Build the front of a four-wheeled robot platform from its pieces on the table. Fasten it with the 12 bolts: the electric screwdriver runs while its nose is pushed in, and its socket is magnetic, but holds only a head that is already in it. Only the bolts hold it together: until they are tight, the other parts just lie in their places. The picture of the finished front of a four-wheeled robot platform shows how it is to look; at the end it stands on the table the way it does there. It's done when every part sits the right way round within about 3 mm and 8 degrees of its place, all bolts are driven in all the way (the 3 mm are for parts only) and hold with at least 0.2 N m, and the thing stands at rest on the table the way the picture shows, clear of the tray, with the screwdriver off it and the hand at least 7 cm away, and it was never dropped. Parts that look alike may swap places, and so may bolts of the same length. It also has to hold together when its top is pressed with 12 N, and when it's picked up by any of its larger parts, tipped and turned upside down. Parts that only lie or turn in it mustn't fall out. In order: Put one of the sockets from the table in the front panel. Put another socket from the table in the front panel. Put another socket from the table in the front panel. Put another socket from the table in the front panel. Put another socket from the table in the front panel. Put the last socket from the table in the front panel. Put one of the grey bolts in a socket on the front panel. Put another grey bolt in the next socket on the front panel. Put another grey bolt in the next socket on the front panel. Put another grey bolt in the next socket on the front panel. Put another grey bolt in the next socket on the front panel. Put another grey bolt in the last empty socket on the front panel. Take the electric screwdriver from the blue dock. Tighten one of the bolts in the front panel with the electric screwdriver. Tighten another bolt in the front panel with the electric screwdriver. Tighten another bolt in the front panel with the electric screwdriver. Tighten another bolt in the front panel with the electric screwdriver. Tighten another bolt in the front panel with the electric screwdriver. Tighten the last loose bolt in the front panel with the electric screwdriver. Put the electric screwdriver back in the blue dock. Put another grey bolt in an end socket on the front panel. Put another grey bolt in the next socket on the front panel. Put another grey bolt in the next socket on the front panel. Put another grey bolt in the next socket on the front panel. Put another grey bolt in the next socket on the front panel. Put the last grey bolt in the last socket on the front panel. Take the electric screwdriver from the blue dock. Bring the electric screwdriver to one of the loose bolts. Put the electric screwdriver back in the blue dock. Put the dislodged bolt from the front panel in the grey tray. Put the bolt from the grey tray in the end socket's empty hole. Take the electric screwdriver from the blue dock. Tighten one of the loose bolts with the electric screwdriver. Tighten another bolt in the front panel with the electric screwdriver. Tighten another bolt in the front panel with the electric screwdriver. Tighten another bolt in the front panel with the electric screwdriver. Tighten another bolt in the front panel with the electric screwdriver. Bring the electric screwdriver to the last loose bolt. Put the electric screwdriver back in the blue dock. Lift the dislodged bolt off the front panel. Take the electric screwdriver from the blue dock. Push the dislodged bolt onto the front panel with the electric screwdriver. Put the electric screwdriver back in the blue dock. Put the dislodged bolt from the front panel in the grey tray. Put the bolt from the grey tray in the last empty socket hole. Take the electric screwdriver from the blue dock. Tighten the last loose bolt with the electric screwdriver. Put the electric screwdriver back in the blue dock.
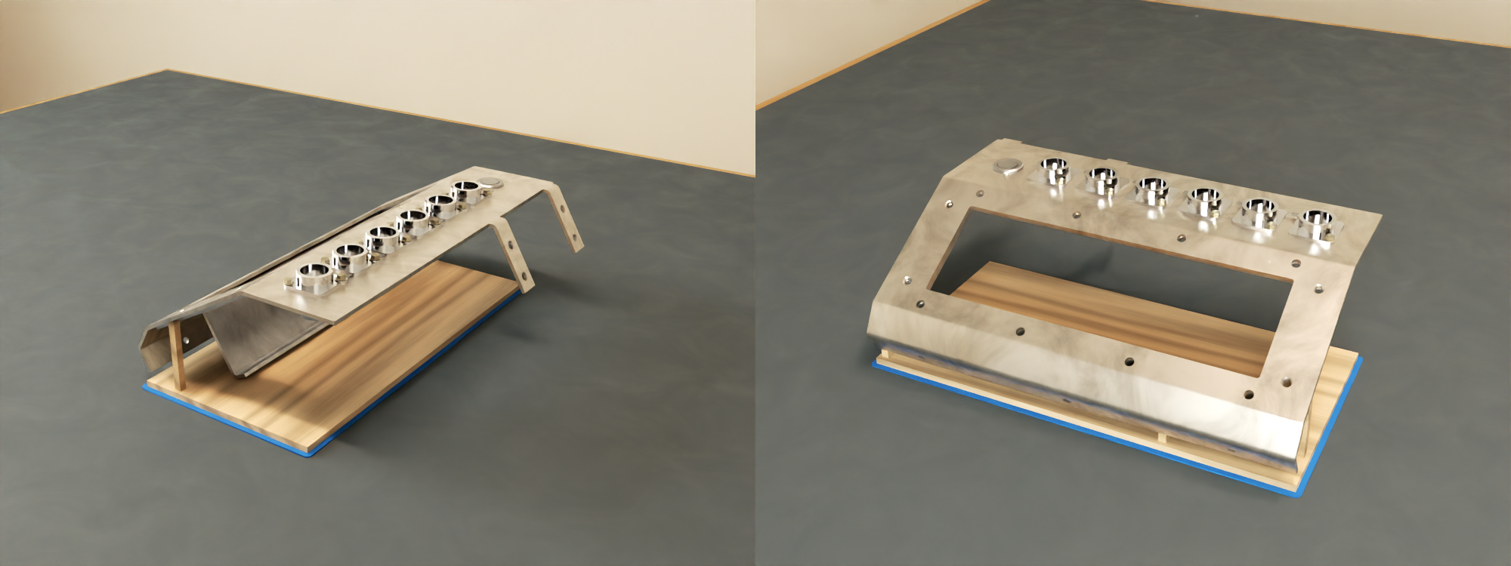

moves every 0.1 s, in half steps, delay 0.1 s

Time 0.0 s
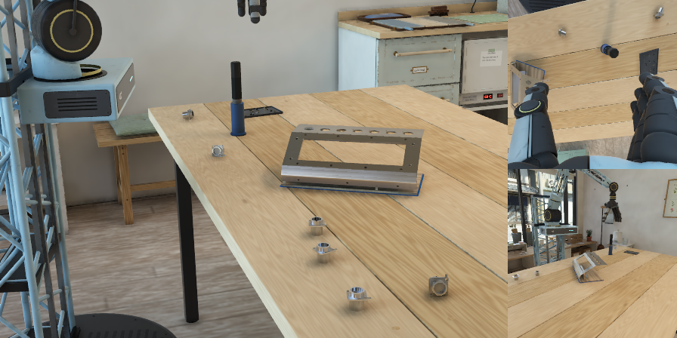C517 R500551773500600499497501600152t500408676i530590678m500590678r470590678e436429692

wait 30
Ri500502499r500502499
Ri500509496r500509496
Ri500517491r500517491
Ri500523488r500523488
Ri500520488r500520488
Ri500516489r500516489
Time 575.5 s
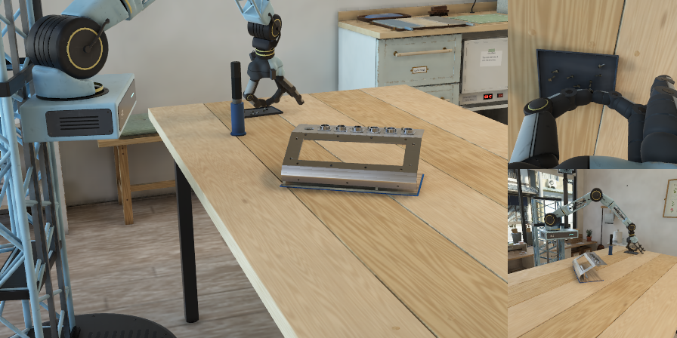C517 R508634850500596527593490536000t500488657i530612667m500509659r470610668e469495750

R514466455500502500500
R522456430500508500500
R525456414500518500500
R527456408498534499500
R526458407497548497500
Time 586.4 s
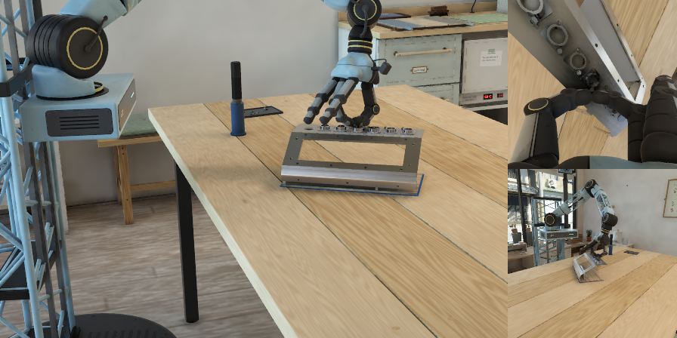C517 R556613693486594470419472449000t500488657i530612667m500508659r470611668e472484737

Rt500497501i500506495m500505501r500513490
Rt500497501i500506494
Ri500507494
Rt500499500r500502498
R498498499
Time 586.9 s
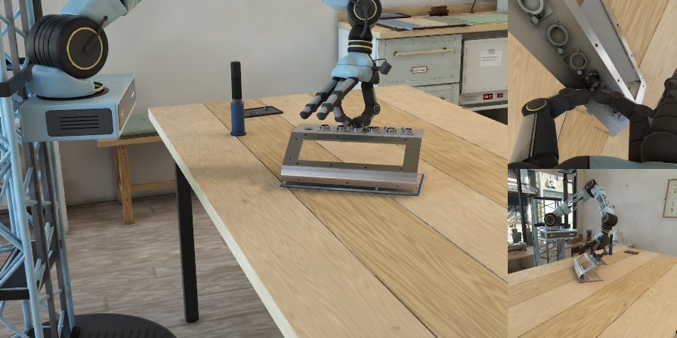C517 R556613693486594470419472449004t500485658i530623658m500512660r470624658e472484737

R498494499
R498490499m500502501r500502498
R500488500t500498500m500503500
R500486500m500502500
R500486500
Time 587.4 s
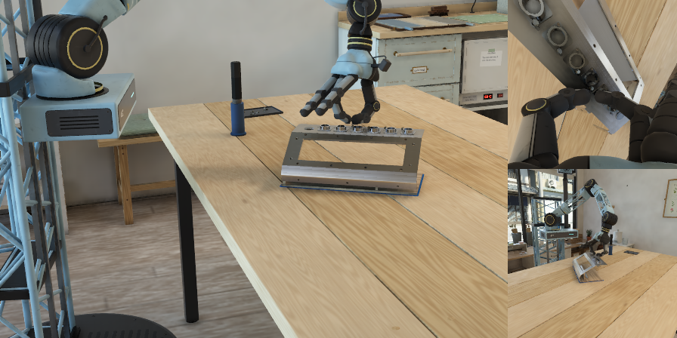C517 R556610693486594470419472449007t500484658i530625657m500514660r470622659e471483737

R498492499
hold
hold
hold
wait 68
R497492510
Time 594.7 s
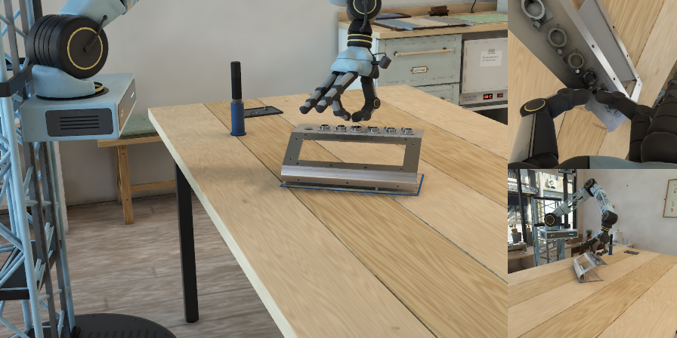C517 R556609692486594470419472449009t500483658i530625657m500515660r470622659e471482737

R493478528
R482472556500498500500
R473478582500496500500
R468484598503484500500
R469486602504470501500
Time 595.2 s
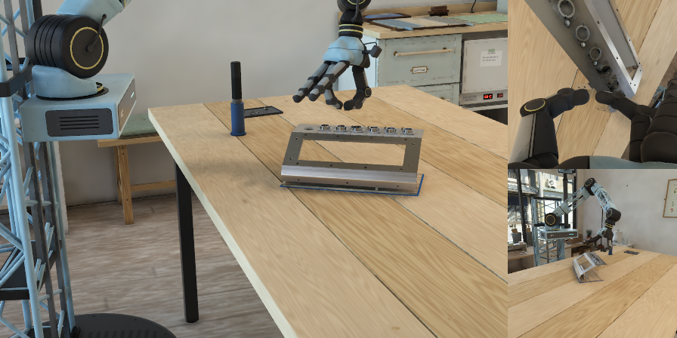C517 R552604706487594470420472447009t500483658i530625657m500515660r470622659e464479741

R469486602506458499500
R469490602508450499500
R468492604510444501500
R472494599509440502500
R470496598510436503500
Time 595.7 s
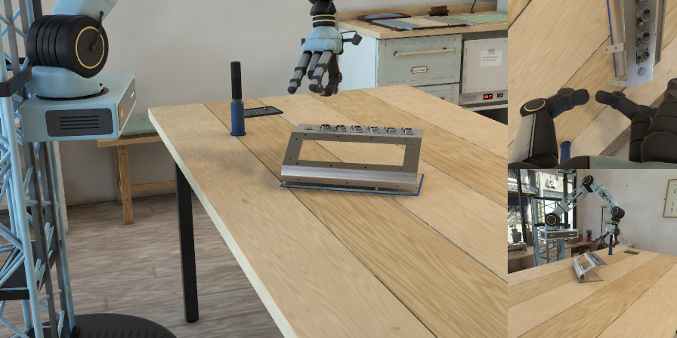C517 R544601734499596473452476416009t500483658i530625657m500515660r470622659e449471744

R468498598510432506500
R469496596510430506500
R472498599509428508500
R471500601508426509500
R471500601508424509500
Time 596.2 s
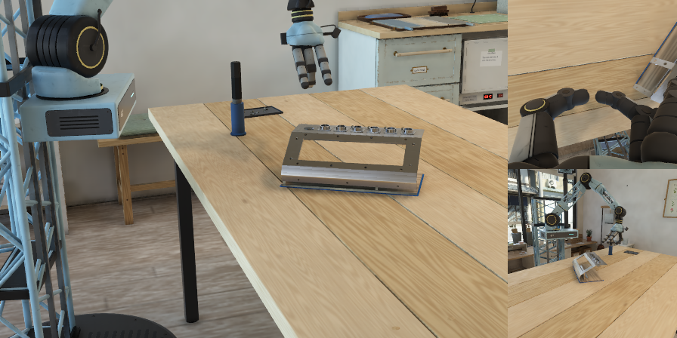C517 R535601761508598484516483403009t500483658i530625657m500515660r470622659e443464741

R470500598507424511500
R469500599505424512500
R469500599503426513500
R471502601503428513500
R471506601501430511500
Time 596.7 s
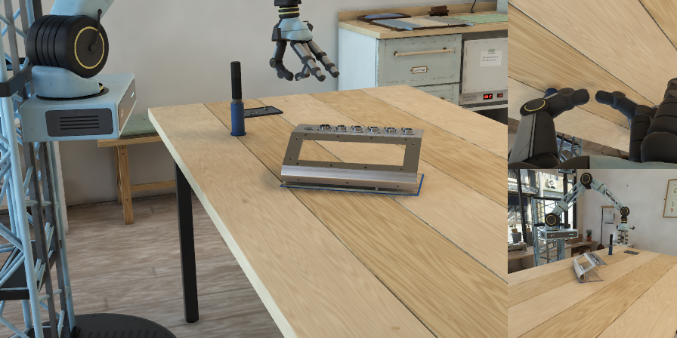C517 R527601789505600492577491437009t500483658i530625657m500515660r470622659e445465739

R470512598499432510500
R470522595497434510500
R474534593497438510500
R475546589496444507500
R471552585496448505500
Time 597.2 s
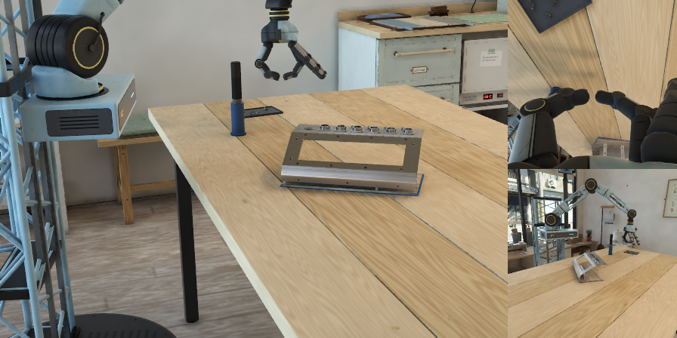C517 R519607815501600490600499495009t500483658i530625657m500515660r470622659e451475747

R469556586496454505500
R472558589497462503500
R475558589499476502500
R472554589
R473556585
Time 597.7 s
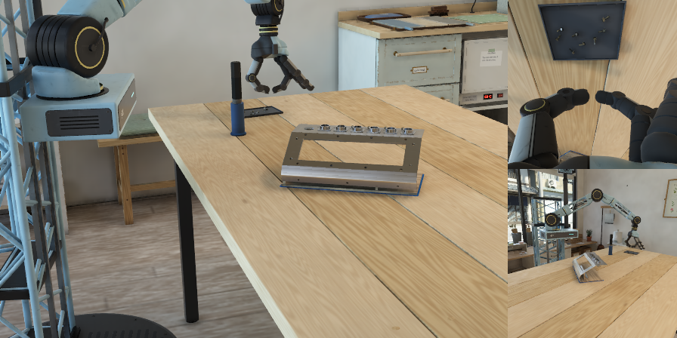C517 R511622838501599487596503529009t500483658i530625657m500515660r470622659e454495762

R477560577
R481552560
R489538535
R496522515
R499508504
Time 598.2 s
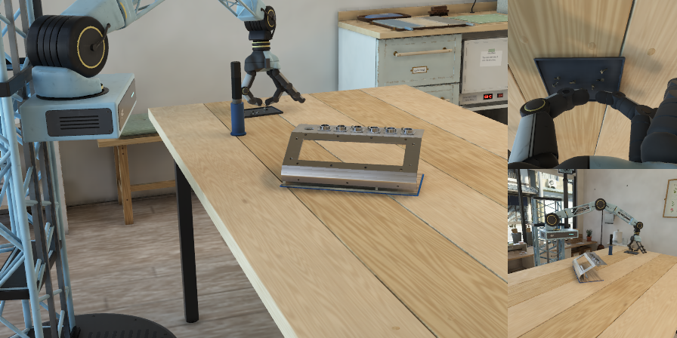C517 R506635854501599487596503528009t500483658i530625657m500515660r470622659e453516773

hold
hold
hold
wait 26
Rt500501500r500502498
R500506500t500502499i500499501m500498499
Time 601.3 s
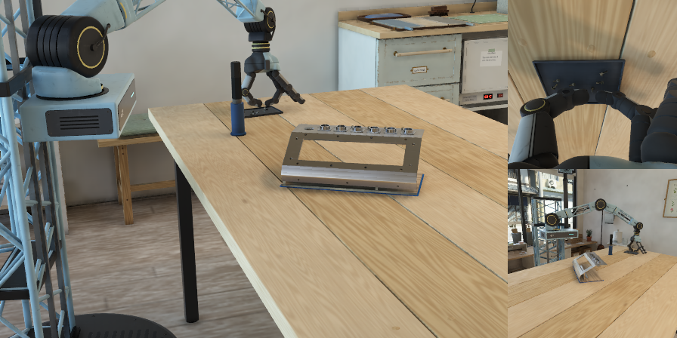C517 R506636854501599487596502528009t500483658i530625657m500515660r470622659e453516773

R501514498i500495504r500499500
R500516497i500494505r500499501
R500514497i500494505r500499501
R500510500i500494505m500499500
R502508501t500500501i500505496m500500501r500505496
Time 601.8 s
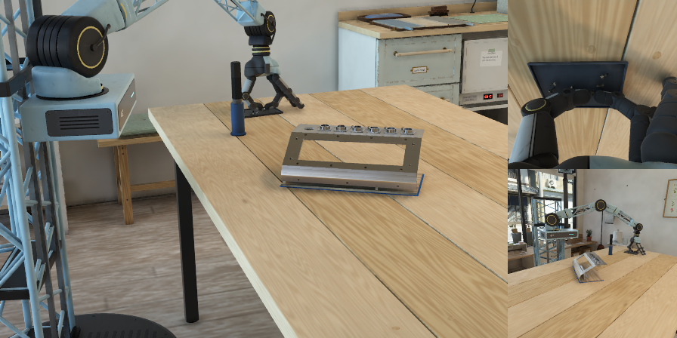C517 R506639854501599487596502528005t500485657i530619661m500513659r470619662e453518773

Ri500506495r500505495
hold
R501502498i500503497r500504496
Ri500501499r500503497
Rr500503497
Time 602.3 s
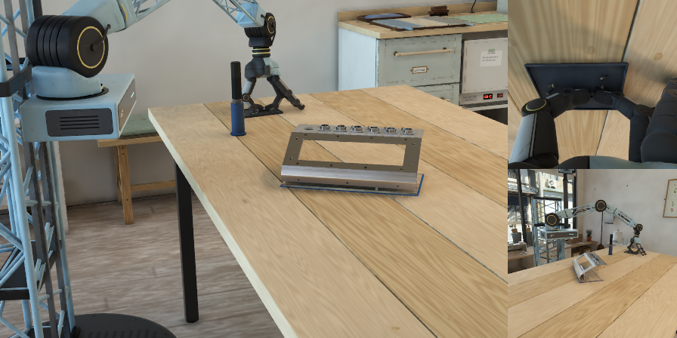C517 R506640854501599488596502528005t500484658i530625657m500513660r470620661e453519774

hold
Ri500499501r500503497
Rr500503497
Ri500498501r500503497
Rr500503497
Rt500502500i500501499m500498500r500507493
Rt500505500m500495500
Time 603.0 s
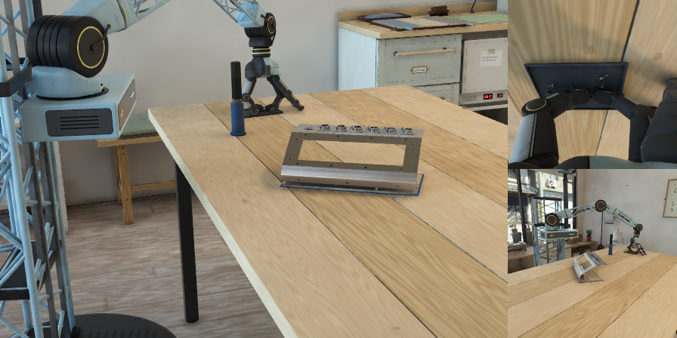C517 R506640854502599488596502528005t500484658i530623658m500513660r470617664e453519774

hold
Rt500505500m500495500
R500500500t500500499i500499501m500498499r500506495
Ri500496504m500498498r500503497
Ri500495504r500501499
